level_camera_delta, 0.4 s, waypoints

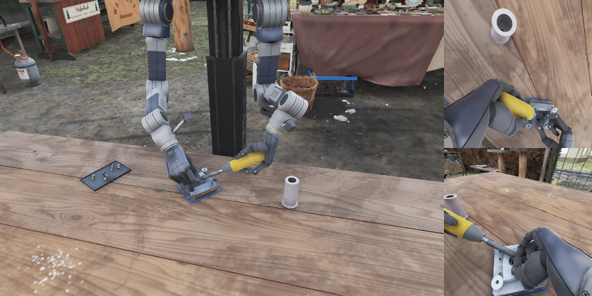R -97 624 791, 55 84 5, 8 0 -100, 0, tips 18 40 106, 20 51 105, 7 45 63, -10 43 56, -21 41 51. L 40 567 803, -94 32 -7, -33 -92 23, 24, tips 16 -27 124, 24 -66 125, 6 -66 124, -10 -43 56, -21 -42 51. Base. Camera 662, -2 54 84, 100 4 0

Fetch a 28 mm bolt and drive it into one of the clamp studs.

R501502501500500501506t500490500i497514503m499499510r500496509l500498508 L501498500500500501485t502475492i497516495m500515493r500501500l500500500 B500500500
